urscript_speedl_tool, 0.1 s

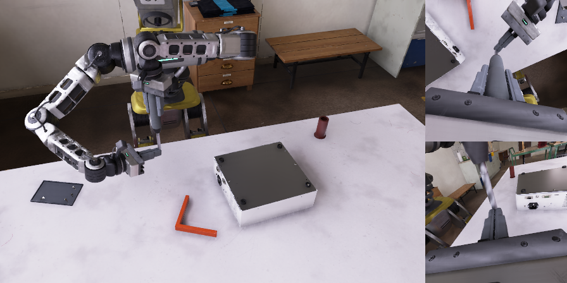R -184 805 889, 81 16 57, 57 0 -82, 1. L -174 638 896, 0 100 -1, -90 0 44, 30. Base. Camera 1710, 0 65 76, 100 0 0

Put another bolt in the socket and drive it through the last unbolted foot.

speedl(in_tool([0.002, -0.002, 0.008, 0.00, 0.00, 0.00]), a=5) # right
rq_move(221) # right
speedl(in_tool([0.000, 0.000, 0.000, 0.00, 0.00, 0.00]), a=5) # left
rq_move(255) # left
set_base([0.000, 0.000, 0.00])
